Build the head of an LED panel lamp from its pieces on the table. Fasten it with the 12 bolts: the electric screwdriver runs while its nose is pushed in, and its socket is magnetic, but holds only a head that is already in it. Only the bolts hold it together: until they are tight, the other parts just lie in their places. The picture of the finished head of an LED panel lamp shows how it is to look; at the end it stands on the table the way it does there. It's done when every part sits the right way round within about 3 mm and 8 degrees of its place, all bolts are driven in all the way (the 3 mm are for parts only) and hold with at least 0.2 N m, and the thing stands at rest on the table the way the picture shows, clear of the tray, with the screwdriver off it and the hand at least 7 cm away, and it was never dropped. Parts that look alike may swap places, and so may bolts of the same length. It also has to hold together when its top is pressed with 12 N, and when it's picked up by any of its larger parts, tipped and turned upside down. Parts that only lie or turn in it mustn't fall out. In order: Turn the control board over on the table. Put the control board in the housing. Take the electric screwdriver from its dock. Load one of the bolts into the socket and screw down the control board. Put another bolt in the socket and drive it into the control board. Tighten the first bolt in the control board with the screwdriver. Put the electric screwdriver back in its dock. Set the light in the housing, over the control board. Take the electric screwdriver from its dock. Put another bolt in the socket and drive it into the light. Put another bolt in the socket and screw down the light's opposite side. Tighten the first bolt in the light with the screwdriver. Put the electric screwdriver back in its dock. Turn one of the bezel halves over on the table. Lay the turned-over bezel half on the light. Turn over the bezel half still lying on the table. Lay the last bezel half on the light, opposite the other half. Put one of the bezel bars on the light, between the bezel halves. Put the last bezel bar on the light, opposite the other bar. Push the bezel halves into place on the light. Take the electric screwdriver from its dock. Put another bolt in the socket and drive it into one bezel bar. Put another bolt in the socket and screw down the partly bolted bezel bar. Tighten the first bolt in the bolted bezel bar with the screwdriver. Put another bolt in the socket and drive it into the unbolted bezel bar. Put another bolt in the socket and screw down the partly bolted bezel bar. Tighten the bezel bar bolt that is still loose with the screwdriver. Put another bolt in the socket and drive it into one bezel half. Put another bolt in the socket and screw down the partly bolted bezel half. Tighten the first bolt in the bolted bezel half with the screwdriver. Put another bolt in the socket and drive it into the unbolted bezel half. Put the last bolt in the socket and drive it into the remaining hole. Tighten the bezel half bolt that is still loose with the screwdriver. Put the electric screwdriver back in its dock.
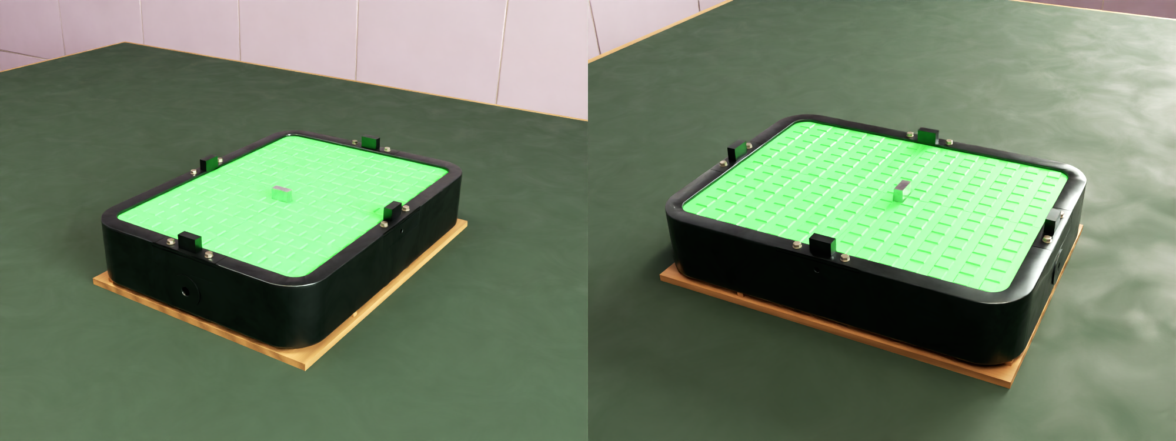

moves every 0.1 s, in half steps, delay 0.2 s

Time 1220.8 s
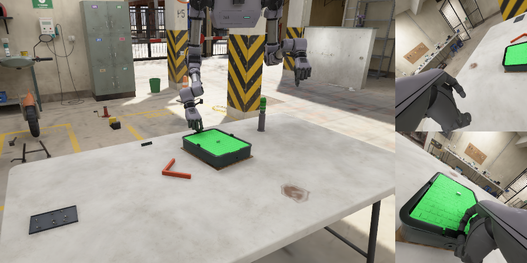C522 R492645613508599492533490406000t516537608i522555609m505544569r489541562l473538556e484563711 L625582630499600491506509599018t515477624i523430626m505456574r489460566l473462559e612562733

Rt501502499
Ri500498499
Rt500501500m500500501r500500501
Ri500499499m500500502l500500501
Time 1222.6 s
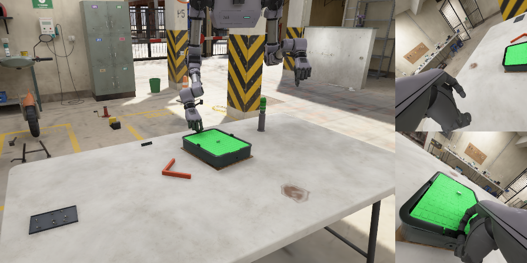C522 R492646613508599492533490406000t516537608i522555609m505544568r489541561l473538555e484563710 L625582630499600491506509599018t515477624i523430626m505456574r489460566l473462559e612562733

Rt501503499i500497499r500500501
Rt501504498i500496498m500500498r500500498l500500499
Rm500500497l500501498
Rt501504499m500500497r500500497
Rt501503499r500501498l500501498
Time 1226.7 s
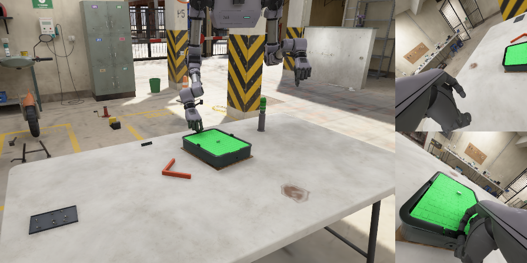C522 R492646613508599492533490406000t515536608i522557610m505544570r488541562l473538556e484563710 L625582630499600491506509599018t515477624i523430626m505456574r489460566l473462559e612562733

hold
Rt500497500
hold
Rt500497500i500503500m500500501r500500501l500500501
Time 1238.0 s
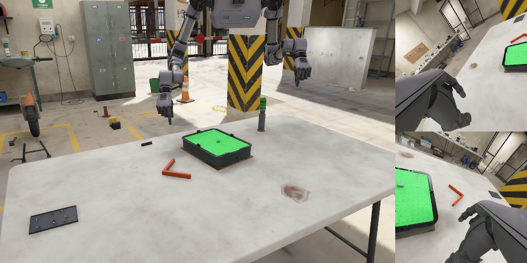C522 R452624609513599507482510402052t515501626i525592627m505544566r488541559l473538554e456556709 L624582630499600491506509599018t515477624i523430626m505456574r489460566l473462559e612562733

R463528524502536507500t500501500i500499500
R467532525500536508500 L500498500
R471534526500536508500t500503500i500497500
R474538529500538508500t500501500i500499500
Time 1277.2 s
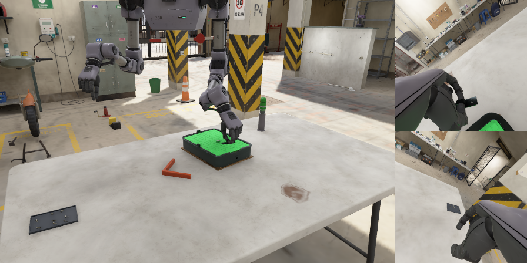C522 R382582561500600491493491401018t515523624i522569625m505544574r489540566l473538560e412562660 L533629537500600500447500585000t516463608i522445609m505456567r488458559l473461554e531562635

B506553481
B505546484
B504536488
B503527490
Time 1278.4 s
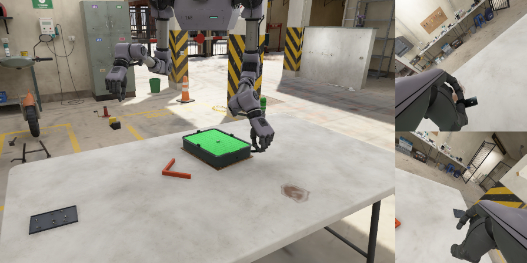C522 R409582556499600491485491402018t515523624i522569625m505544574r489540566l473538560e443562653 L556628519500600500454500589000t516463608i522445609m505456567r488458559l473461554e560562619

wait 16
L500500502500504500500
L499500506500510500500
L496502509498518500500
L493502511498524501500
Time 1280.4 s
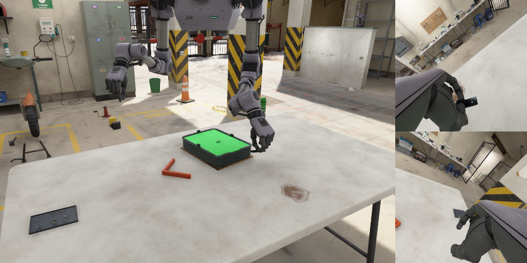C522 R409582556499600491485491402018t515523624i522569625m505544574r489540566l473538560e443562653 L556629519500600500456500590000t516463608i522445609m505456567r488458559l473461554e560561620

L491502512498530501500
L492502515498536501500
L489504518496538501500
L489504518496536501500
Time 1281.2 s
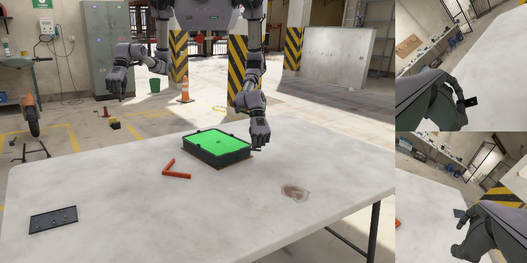C522 R409582556499600491485491402018t515523624i522569625m505544574r489540566l473538560e443562653 L552630525499600496502504600000t516463608i522445609m505456567r488458559l473461554e568558628

L490504516498538501500
L489504518500538500500
L492504517500538500500
L489506518500538502500
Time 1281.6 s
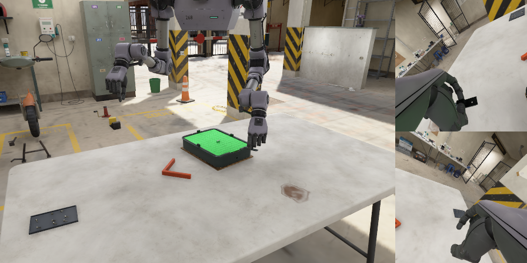C522 R409582556499600491485491402018t515523624i522569625m505544574r489540566l473538560e443562653 L550631529497600495529506596000t516463608i522445609m505456567r488458559l473461554e573557629

L492504517498538501500l500500499
L490504516498538500500
L492506517500538500500
L490504516500538500500
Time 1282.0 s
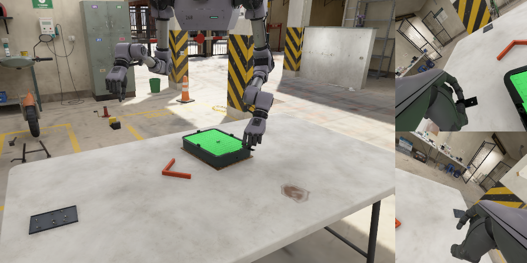C522 R409582556499600491485491402018t515523624i522569625m505544574r489540566l473538560e443562653 L548632533496600495554507584000t516463608i522445609m505456567r488458559l473461553e579556628

L492504515500538500500
L490504516500538502500
L492506517500536502500
L491506518500536500500
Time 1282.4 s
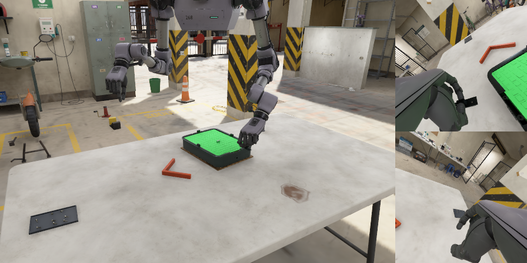C522 R409582556499600491485491402018t515523624i522569625m505544574r489540566l473538560e443562653 L546633536495600495575507565000t516463608i522445609m505456567r488458559l473461553e584555625

L489506518502538500500
L490506516502538500500
L492508517502538500500
L492508517502538500500
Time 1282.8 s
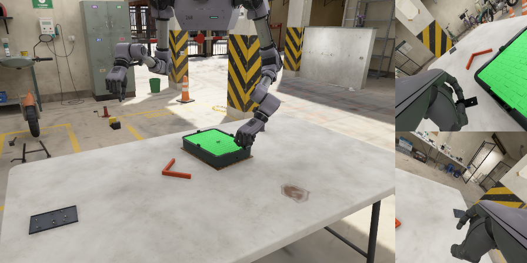C522 R409582556499600491485491402018t515523624i522569625m505544574r489540566l473538560e443562653 L543634540494600497590507543000t516463608i522445609m505456567r488458559l473461553e586555621

L490506516502538500500
L492508517502538500500
L491508518502538500500
L492508517502538500500
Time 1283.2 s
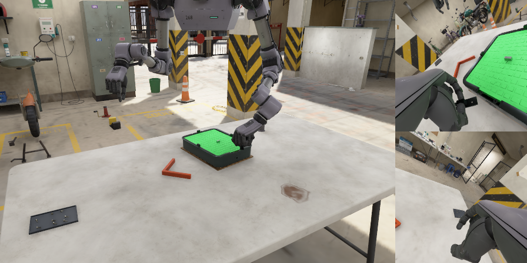C522 R409582556499600491485491402018t515523624i522569625m505544574r489540566l473538560e443562653 L542636544493600499598507516000t516463608i522445609m505456567r488458559l473461553e585556616

L492508517502536500500
L490508516502536500500t501496499
L492510517502538500500
L492512517502538500500
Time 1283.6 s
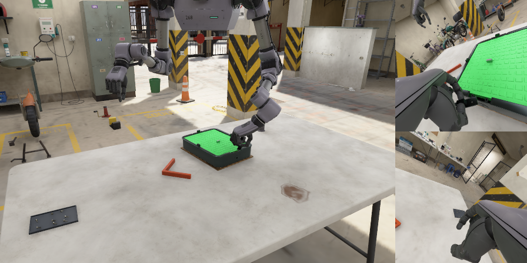C522 R409582556499600491485491402018t515523624i522569625m505544574r489540566l473538560e443562653 L540638548493600502599507488000t516463608i522445609m505456567r488458559l473461553e581559612

L489510518504538501500t501497499i500503499
L489508518504536501500
L490508516502536500500t501498499l500500501
L492508515502534500500i500502499m500500501r500501501
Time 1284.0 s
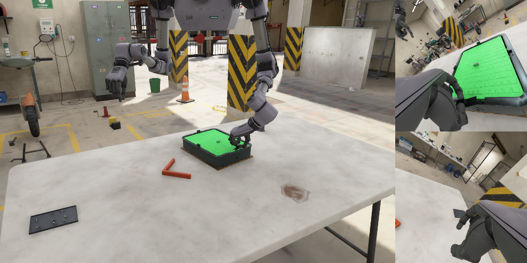C522 R409582556499600491485491402018t515523624i522569625m505544574r489540566l473538560e444562653 L538640552493600505592509461000t516462608i522444609m505456567r488458559l473461553e575561608

L494506509502520500500t501499499r500501502l500500502
L497502503502508500500t500499499i500501499m500500502
Lm500500502r500500502l500500502
Lt500498499i500502499
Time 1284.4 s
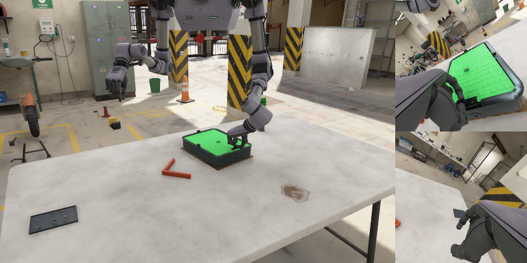C522 R409582556499600491485491402018t515523624i522569625m505544574r489540566l473538560e443562653 L537641554493600507583510445000t516463608i522444609m505456567r488459560l473461555e570562605

Lt501496498i500504498l500501500
Lm500500498r500500498l500500498
Lm500500497
Lm500500497r500499497l500499498
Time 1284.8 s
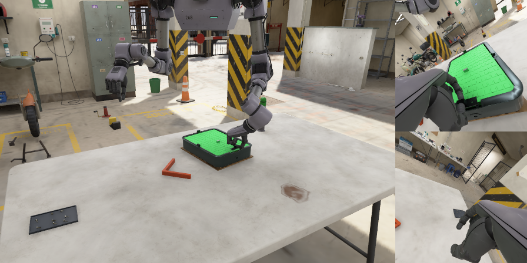C522 R409582556499600491485491402018t515523624i522569625m505544574r489540566l473538560e443562653 L537641555493599508583510444000t516463608i522445609m505456569r489459562l473462556e570562605

Ll500499498
Lm500499498r500499498
hold
hold
hold
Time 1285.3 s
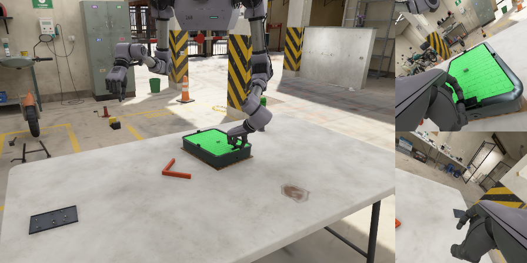C522 R409582556499600491485491402018t515523624i522569625m505544574r489540566l473538560e443562653 L537641554493599508583510445000t516463608i522445609m505455564r488458557l472460552e570562605

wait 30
L500502500
L501504502
L501508502500502502500
L501514502500504502500
L502516500500504502500
L502514500
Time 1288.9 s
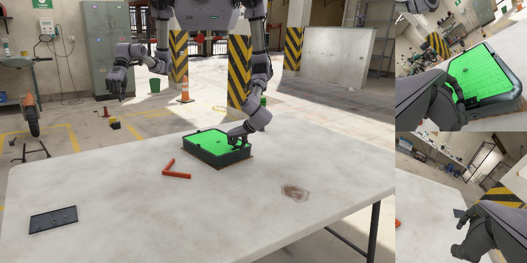C522 R409582556499600491485491402018t515523624i522569625m505544574r489540566l473538560e443562653 L537642555493599508582510444000t516463608i522445609m505455564r488458557l472461552e570562605

L502510500
L500504500
hold
hold
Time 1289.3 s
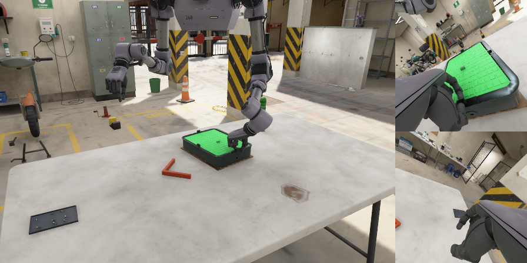C522 R409582556499600491485491402018t515523624i522569625m505544574r489540566l473538560e443562653 L537645555492599508581511443000t516463608i522445609m505455564r488458557l472460552e569562604

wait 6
L500502500
hold
hold
hold
L500502500
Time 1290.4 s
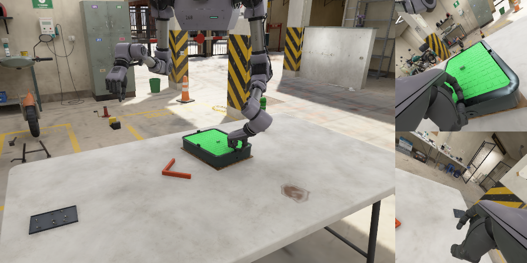C522 R409582556499600491485491402018t515523624i522569625m505544574r489540566l473538560e443562653 L537645555492599508581511443000t516463608i522445609m505455564r488458557l472461552e569562603

hold
hold
hold
hold
hold
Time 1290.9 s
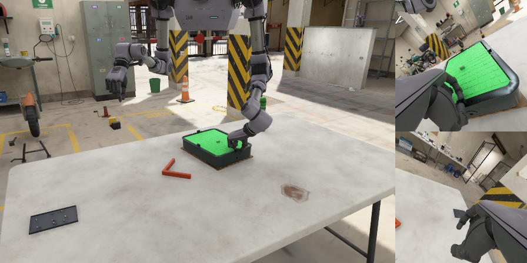C522 R409582556499600491485491402018t515523624i522569625m505544574r489540566l473538560e443562653 L537646555492599508581511443000t516463608i522445609m505455564r488458557l472461552e569562603

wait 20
Li500504498
hold
hold
hold
hold
hold
hold
hold
hold
hold
hold
hold
hold
hold
hold
hold
hold
hold
hold
hold
Lt500498500i500502499
Lt500501500i500501500
Li500499500
hold
Lt500501500i500498500
Lt500502500
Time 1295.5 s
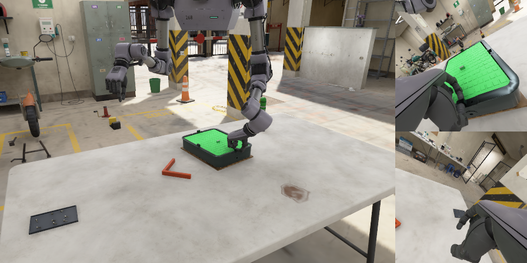C522 R409582556499600491485491402018t515523624i522569625m505544574r489540566l473538560e443562653 L537646555492599508581511443000t516464608i522443609m505455564r488458557l472460552e569562603

Lt500503500i500497500
Lm500501504r500501504l500501503
Li500498500m500501507r500501505l500501504
Lm500501507r500501505l500501505
Lt500503500i500497500m500500505r500501505l500501504
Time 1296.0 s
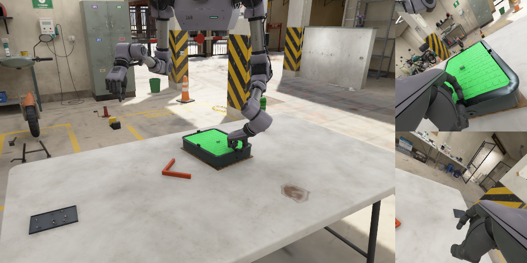C522 R409582556499600491485491402018t515523624i522569625m505544574r489540566l473538560e443562653 L537646555492599508581511443004t516467608i522440609m505456568r488459561l473461555e569562603

Lm500500503
hold
Lt500501501l500500501
L500498500
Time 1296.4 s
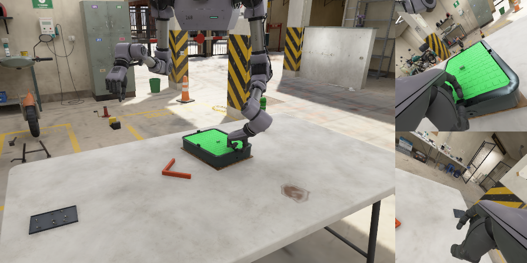C522 R409582556499600491485491402018t515523624i522569625m505544574r489540566l473538560e443562653 L537646555492599508581511443008t516470608i522437609m505456574r489460566l473462559e569562603

L500494500
L500486500
L500476500
L500470500
L500468500
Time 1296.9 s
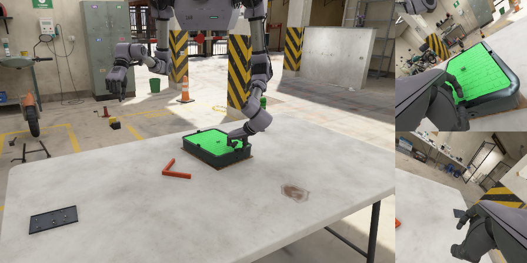C522 R409582556499600491485491402018t515523624i522569625m505544574r489540566l473538560e443562653 L537643555492599508581511443008t516470609i522437609m505456574r489460566l473462560e570562605

L500474500
hold
L500498500
hold
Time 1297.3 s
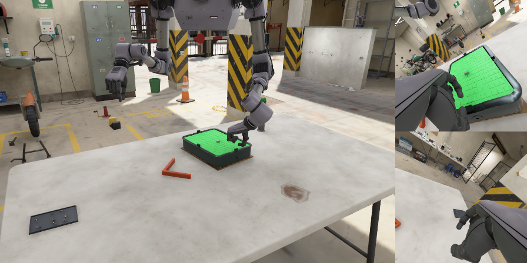C522 R409582556499600491485491402018t515523624i522569625m505544574r489540566l473538560e443562653 L537638555492599508581511443008t516470609i522437609m505456574r489460566l473462560e572562607

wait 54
Rt500499500i500502500
R502502500t500498500 L500496498500498500500
R501504502t500499500 L499492494500494500500
R505512505500498498500t500497500i500503500 L501484488500486500500
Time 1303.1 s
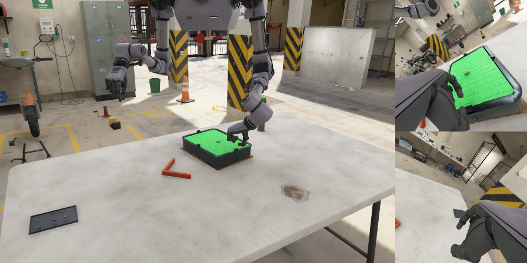C522 R409582556499600491485491402020t515522624i523570625m505544574r489540566l473538560e444562653 L537637555492599508581511443008t516470609i522437609m505456574r489460566l473462560e572562606

R508522510501496496500t500499500i500501500 L500476484500480500500
R513530513501496496500t500496500i500504500 L499468477500472500500
R517536516503496497500t500499500i500501500 L501462469498466500500
R519540517503496495500t500496500i500504500 L504460468498464500500
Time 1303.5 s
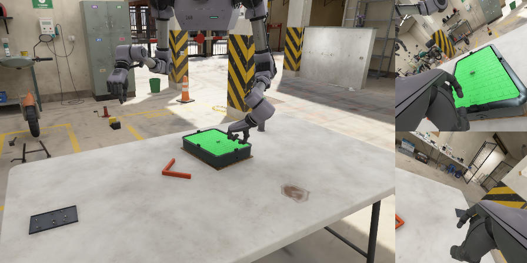C522 R410586558501600492487492401023t515520624i523573625m505544574r489540566l473538560e444562656 L537632551491599507589511455008t516470609i522437609m505456574r489460566l473462560e577561607

R517540516501494494500t500499500i500501500 L502458467500462500500
R515538516501494496500t500496500i500504500 L499456469500462500500
R517540516503496497500t500499500i500501500 L498456467500462502500
R517540516503496495500t500496500i500503500 L500458467500462500500
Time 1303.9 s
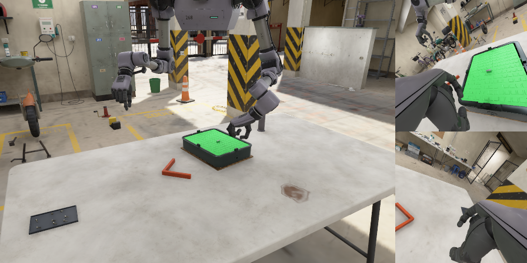C522 R414594561505600494490494401028t515517624i523576625m505544574r489540566l473538560e446561661 L537623544491600504598510481008t516470609i522437609m505456574r489460566l473462560e585558609

R517538516501494494500t500499500i500500501 L498456467498462500500
R514538518501494496500t500496500i500503500 L497456468498462500500
R517538516501496496500t500499500i500501500 L499456469498462500500
R519538515503496495500t500496500i500504500 L502458467500464500500
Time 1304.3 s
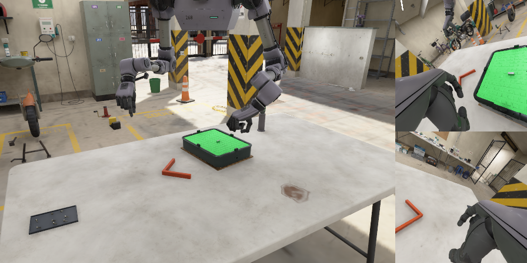C522 R418603565509600495494496400032t515514624i523578626m505544574r489540566l473538560e448560664 L536614537490600501599509509008t516470609i522437609m505456574r489460566l473462560e590555611

R517538514503494495500t501500500i500501500 L500460467500464500500
R515538516501494494500t500497500i500503500 L500460467498464500500
R514540518501496494500t500499500i500501500 L497458468498462500500
R516540518501496494500t500496500i500504500 L497458468498462500500
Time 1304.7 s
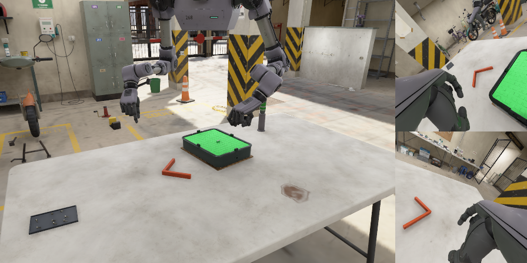C522 R422611568513599497497498400035t515512624i524581626m505544574r489540566l473538560e449559666 L537605530491600498593509535008t516470609i522437609m505456574r489460566l473462560e592554613

R517540516501494496500t500499500i500501500 L500458467498462500500
R517540516503494497500t500496500i500503500 L499456469500462500500
R517540516503496495500t500499500i500501500 L499456469500462498500
R517540514503496495500t500496500i500504500 L498454467499462498500
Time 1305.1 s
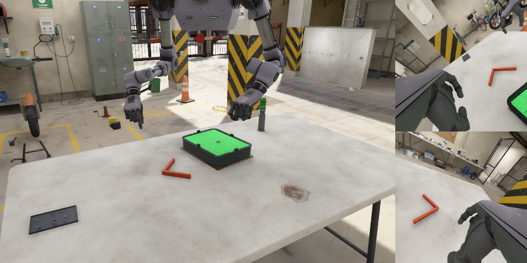C522 R425619572516599499501499400040t515509624i524584626m505544574r489540566l473538560e450558668 L536596523492600495580509560008t516470609i522437609m505456574r489460566l473462560e588556614

R515538514501494496500t500499500i500501500 L497456468499464498500
R515536514501494496500t500496500i500504500 L499460471500466498500
R515532514501496496500t500493500i500506500 L498464473500468500500
R512524511501498496500 L499472479498474500500
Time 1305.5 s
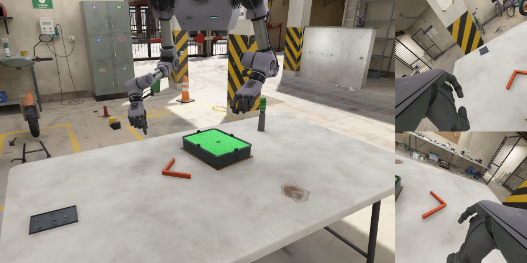C522 R429628575519598502505501400044t515506625i524587626m505544574r489540566l473538560e451558668 L536586516494600493560509579008t516470609i522437609m505456574r489460566l473462560e577560612

R510518511503498497500i500504500 L499478485499482498500
L500488492500490498500
R502502500
hold
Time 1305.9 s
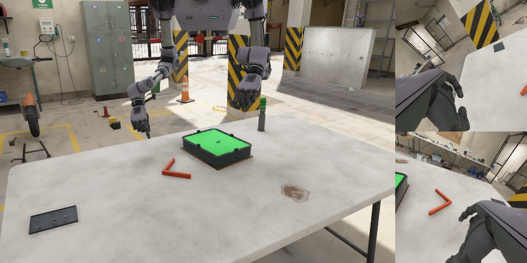C522 R431632577521598503506502400054t515500625i525593626m505544574r489540566l473538560e452558668 L536582513496600492548509587008t516470609i522437609m505456574r489460566l473462560e569562611

hold
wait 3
B500500502
B497503512
B492508529
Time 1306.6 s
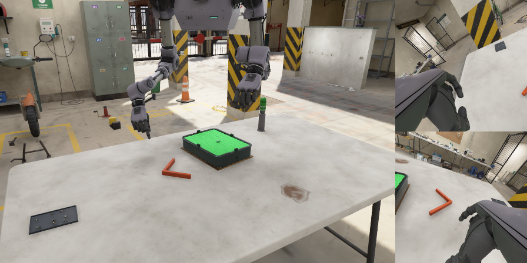C522 R431632577521598503506502400054t515500625i525594626m505544574r489540566l473538560e452558667 L536582513496600492548509587008t516470609i522437609m505456574r489460566l473462560e569562611

B486512546
B483514557
B483515560
B485514556
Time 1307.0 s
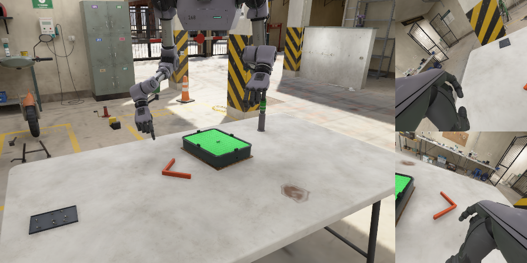C522 R441632572521598505516502401054t515500625i525594626m505544574r489540566l473538560e453558664 L552582519497600492540509591008t516470609i522437609m505456574r489460566l473462560e576562622

B488511544
B493507526
B497503512
B497505516
